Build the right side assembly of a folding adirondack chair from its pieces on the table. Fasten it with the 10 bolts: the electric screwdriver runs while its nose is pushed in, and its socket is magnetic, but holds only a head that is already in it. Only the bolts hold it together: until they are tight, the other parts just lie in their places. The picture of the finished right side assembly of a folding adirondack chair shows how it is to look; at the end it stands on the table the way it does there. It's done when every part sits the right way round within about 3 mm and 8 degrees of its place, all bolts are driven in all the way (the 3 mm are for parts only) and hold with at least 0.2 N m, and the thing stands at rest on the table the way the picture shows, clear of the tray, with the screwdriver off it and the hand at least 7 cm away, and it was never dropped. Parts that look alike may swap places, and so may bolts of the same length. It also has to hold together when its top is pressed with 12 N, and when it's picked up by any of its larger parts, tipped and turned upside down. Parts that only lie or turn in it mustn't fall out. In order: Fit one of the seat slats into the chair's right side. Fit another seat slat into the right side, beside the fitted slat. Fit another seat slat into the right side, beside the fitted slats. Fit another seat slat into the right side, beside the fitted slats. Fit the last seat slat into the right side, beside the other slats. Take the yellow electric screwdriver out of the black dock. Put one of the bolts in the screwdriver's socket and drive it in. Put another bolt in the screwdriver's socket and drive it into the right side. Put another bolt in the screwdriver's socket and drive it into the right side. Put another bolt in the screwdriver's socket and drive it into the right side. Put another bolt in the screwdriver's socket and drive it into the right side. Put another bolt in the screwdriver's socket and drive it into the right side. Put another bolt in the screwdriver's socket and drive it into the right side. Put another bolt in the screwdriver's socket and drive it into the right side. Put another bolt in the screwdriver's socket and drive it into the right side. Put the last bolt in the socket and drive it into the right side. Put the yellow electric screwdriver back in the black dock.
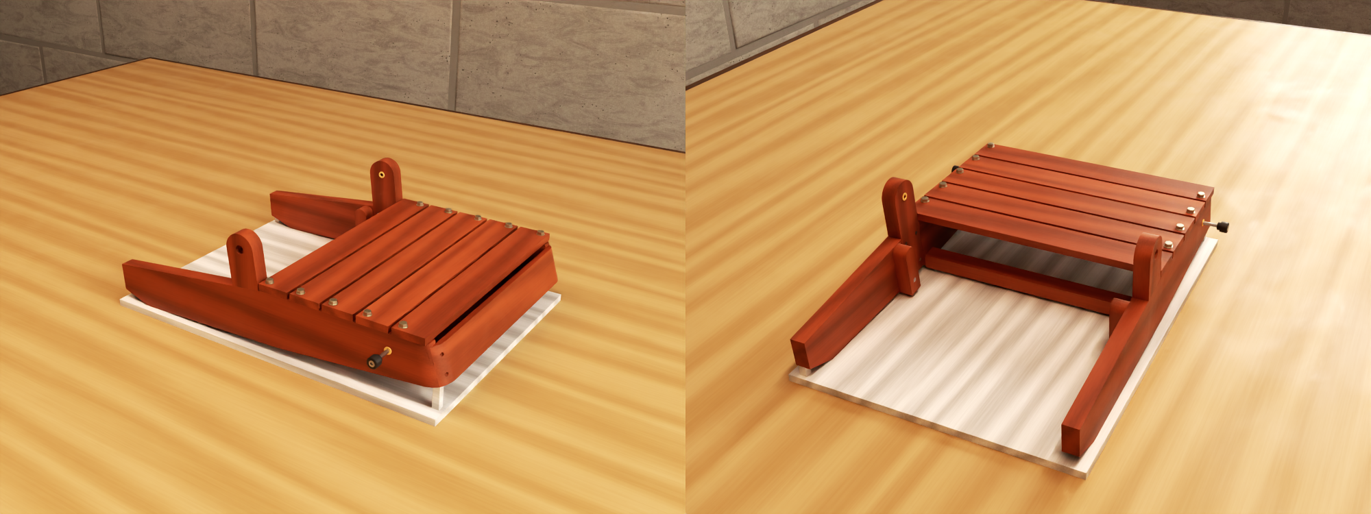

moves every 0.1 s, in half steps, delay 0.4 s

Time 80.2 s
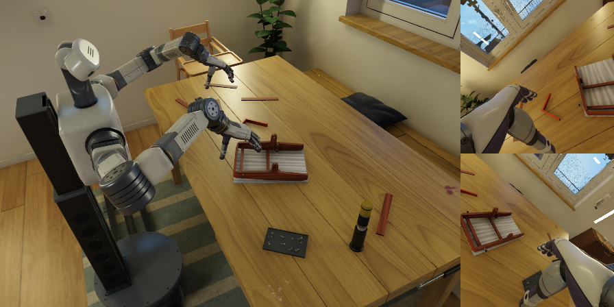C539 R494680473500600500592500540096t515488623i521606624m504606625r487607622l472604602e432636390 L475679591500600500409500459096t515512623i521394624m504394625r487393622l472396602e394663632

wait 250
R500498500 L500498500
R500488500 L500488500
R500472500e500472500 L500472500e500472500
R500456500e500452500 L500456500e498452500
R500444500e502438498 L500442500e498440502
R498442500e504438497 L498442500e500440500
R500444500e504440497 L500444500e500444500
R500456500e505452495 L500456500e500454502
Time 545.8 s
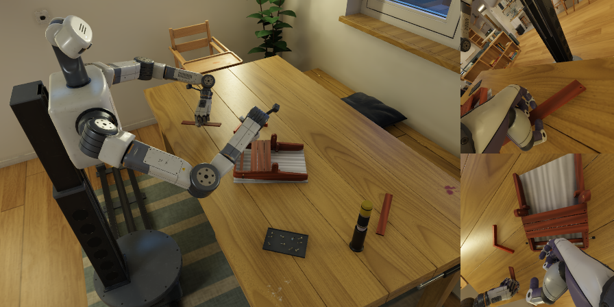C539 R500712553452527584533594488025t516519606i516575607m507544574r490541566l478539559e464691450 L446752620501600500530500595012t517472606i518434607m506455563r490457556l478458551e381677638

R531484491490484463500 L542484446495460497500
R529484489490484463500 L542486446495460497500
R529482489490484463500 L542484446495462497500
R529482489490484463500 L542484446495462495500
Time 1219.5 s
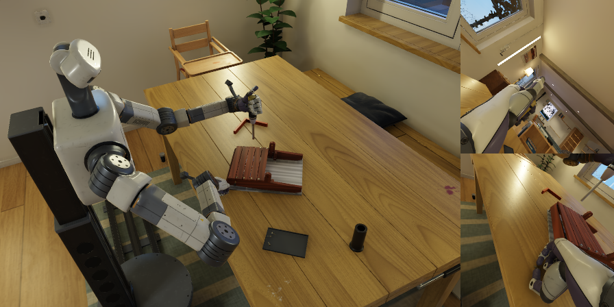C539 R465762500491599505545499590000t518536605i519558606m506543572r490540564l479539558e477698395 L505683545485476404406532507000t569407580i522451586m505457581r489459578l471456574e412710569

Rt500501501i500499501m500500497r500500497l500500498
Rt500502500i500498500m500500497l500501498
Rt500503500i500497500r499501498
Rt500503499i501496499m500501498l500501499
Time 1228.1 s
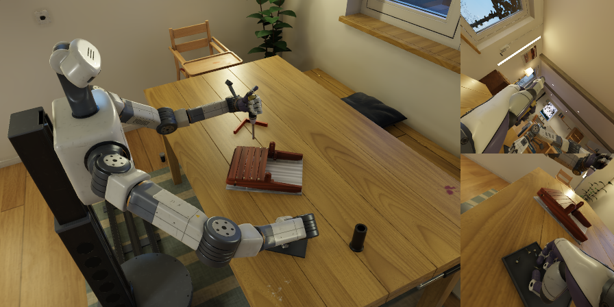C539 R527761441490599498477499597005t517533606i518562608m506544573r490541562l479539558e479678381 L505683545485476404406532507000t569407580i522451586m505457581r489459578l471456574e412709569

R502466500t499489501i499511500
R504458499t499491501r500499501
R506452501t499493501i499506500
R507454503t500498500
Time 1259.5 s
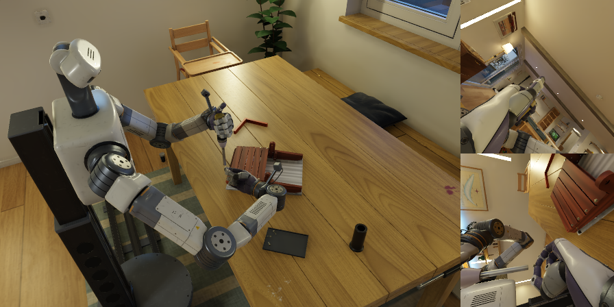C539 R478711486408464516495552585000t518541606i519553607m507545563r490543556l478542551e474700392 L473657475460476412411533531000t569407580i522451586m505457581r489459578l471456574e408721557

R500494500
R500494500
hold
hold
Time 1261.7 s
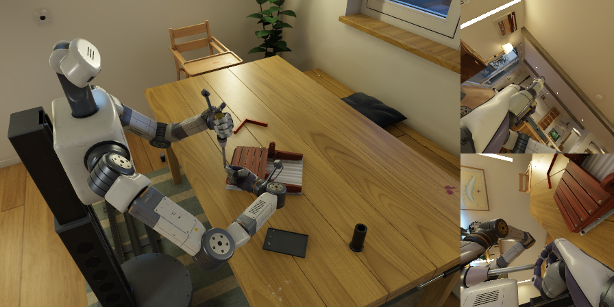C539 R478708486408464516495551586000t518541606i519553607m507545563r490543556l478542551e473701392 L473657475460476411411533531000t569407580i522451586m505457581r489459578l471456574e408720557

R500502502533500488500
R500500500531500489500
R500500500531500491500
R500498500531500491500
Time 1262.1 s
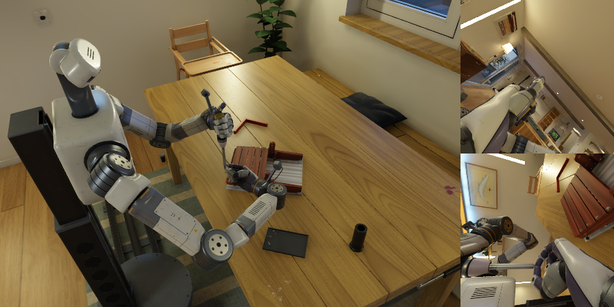C539 R478709486406467511497539592000t518541606i519553608m507545563r490543556l478542551e472704394 L473657475460476412411533531000t569407580i522451586m505457581r489459578l471456574e408720557

R498498502523500492500
R498498502511500496500
hold
hold
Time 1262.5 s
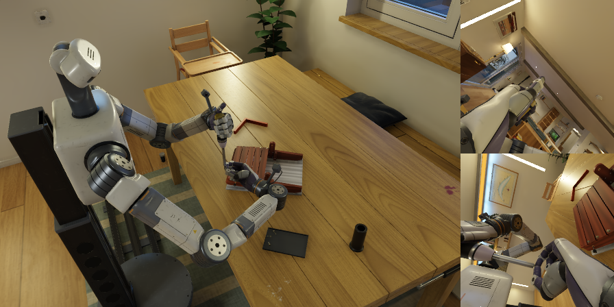C539 R478709486404472504499518598000t518541606i519553608m507545563r490543556l478542551e470709398 L473657475460476412411533531000t569407580i522451586m505457581r489459578l471455574e408721557

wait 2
R500500498500502500500
R500498498500516500500e480512477
R500498498500530500500e460524458
R497498496500540500500
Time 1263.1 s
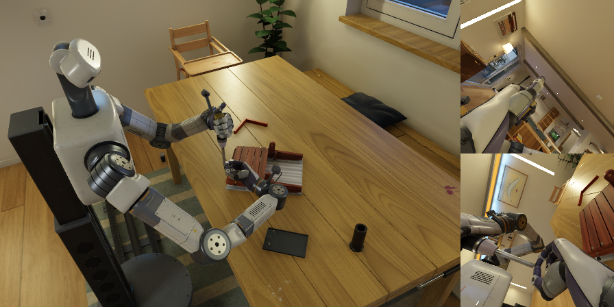C539 R478709486403474502499511599000t518541606i519553607m507545563r490543556l478542551e470710401 L473657475460476412411533531000t569407580i522451586m505457581r489459578l471455574e408721557

R497498494500538498500
R497498496500526498500
R498498500500512500500 L500500502
hold
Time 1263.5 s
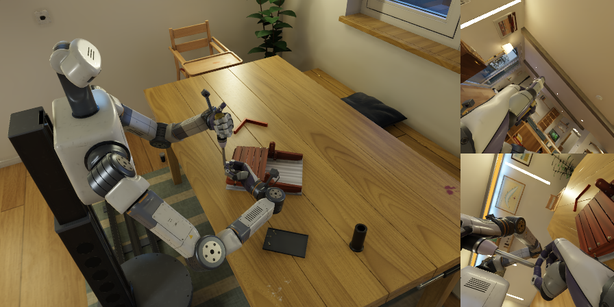C539 R478709486405474515512511599000t518541606i519553608m507545563r490543556l478542551e466713397 L473657475460475412411533531000t569407580i522451586m505457581r489459578l471455574e408721557

R500498500
hold
hold
R498498498500504500500
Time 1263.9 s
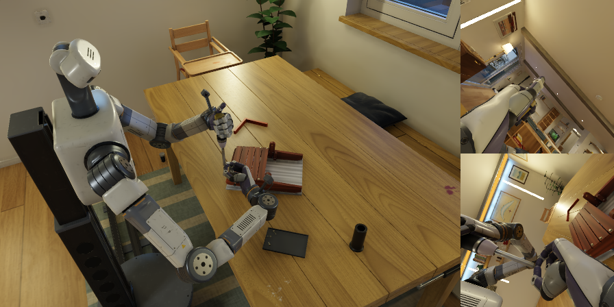C539 R478709486408475529527511596000t518541606i519553608m507545563r490543556l478542551e460714389 L473657475460475412411533531000t569407580i522451586m505457581r489459578l471455574e408721557

R496498499500518500500
R496498499500532500500e453514461
R495498497500540498500e438520458
R495498497500538498500
R498498498500524500500
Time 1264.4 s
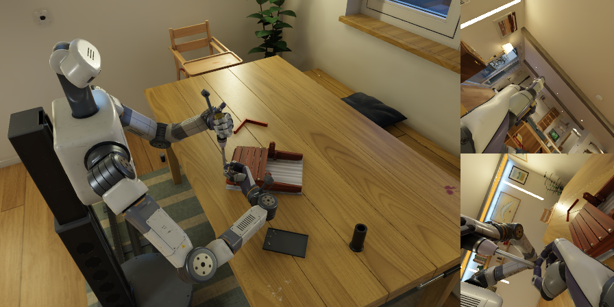C539 R478709486408474530528511595000t518541606i519554608m507545563r490543556l478542551e460714389 L473657475460475412411533531000t569407580i522451586m505457581r489459578l471455574e408721557

hold
R500500500
hold
hold
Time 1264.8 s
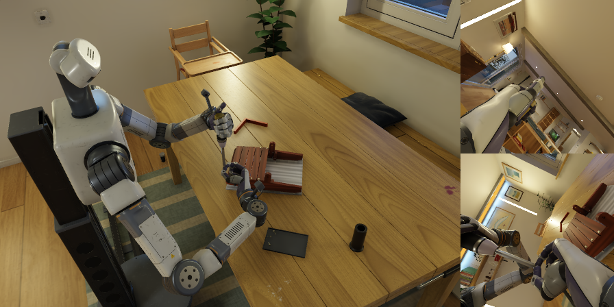C539 R478709487417475550549511586000t518541606i519554608m507545563r490543556l478542551e450717381 L473657475460475412411533531000t569407580i522451586m505457581r489459578l471455574e408721557

hold
R498498500500508500500
R498498500500522500500
R496498499500534500500
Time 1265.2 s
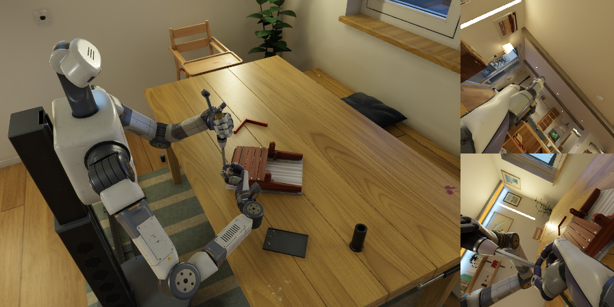C539 R478709487419474553552511584000t518541606i519554608m507545563r490543556l478542551e448718380 L473657475460475412411532531000t569407580i522451586m505457581r489459578l471455574e408721557

R494498499500540498500
R496498499500534498500
hold
hold
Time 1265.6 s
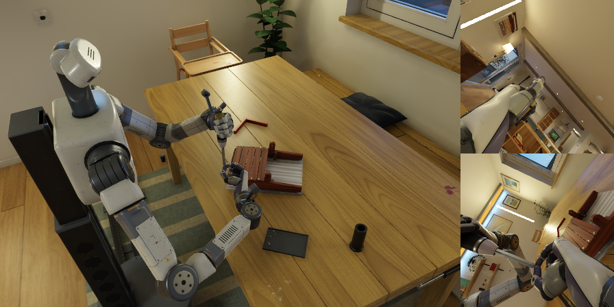C539 R478709487423474558557511581000t518541606i519553608m507545563r490543556l478542551e446718378 L473657476460475412411532531000t569407580i522451586m505457581r489459578l471456574e408721557

R500502500500502500500
hold
R498500500
Rt501512493
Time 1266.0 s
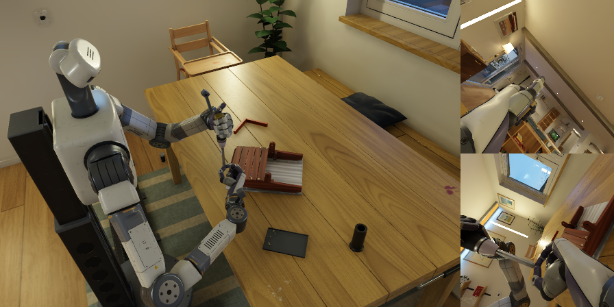C539 R478709487436475573573510567000t518541606i519553608m507545563r490543556l478542551e437719373 L473657475460475412411532531000t569407580i522451586m505457581r489459578l471456574e408721557

hold
R500500500501500496500
R502498502506500487500
R505496503508500478500
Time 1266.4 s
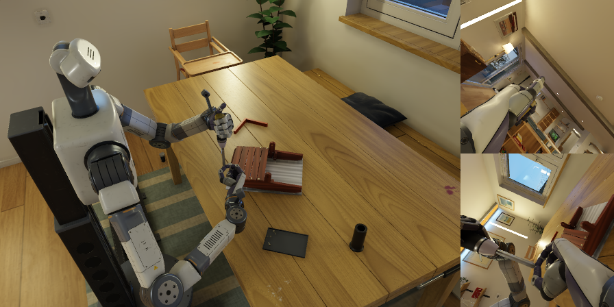C539 R478709488437475574574510567000t518541606i519553608m507545563r490543556l478542551e437719373 L473657475460475412411532531000t569407580i522451586m505457581r489459578l471456574e407721557

R507496503508500478500
R504498501508500485500
R502498500505500491500
hold
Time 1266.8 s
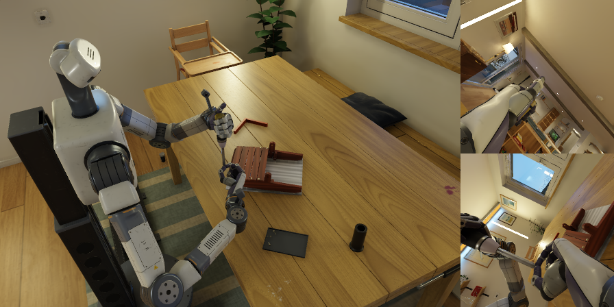C539 R478709488436477573574505567000t518541606i519553608m507545563r490543556l478542551e437720374 L473657475460475412411532531000t569407580i522451586m505457581r489459578l471456574e407721557

R500500500
hold
hold
hold
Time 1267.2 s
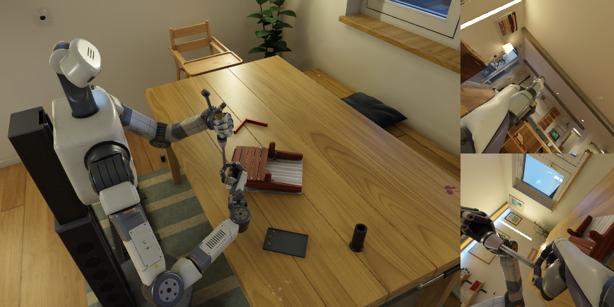C539 R479709488434480572574495567000t518541606i519553608m507545563r490543556l478542551e436723378 L473657476460476411411533531000t569407580i522451586m505457581r489459578l471456574e408720557

hold
hold
hold
hold
hold
R500502500
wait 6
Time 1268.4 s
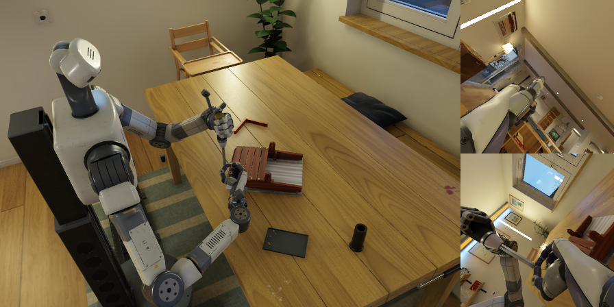C539 R479709488433480572574495567000t518541606i519553608m507545563r490543556l478542551e436723378 L473657476460476412411533531000t569407580i522451586m505457581r489459578l471456574e408721557

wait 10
Rt502511493i503488491
Rt500505497i501494496
Rt500499500i500501500
Rt500497500i500503500
Rt500495500i500505500
Rt500491501i499508500m500499504r500499502l500499501
R498500498m500499506r500498506l501498505
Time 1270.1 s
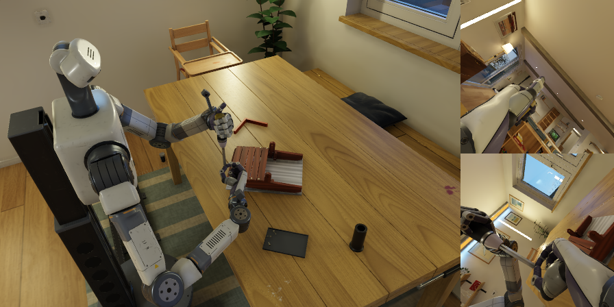C539 R479709488433480572574495567000t518541606i519553608m507545563r490543556l478542551e436723378 L473657476460476412411533531000t569407580i522451586m505457581r489459578l471456574e408721557

Rm500500506r500499504l501499504
Rt500498500m500500506r500497504l501499506
Rm500500505r500498504
Rm500500504l500499504
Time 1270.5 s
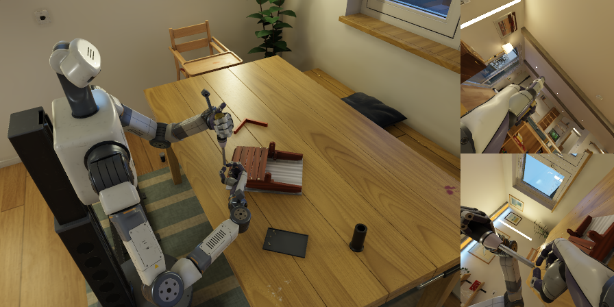C539 R479709488434480572574495567000t518536606i519558607m507544564r490543556l478542551e436723378 L473657476460476412411533531000t569407580i522451586m505457581r489459578l471456574e408721557

R504500497l500500502
R505502495r500500502
R512506490
R518510485r500501501e507494495
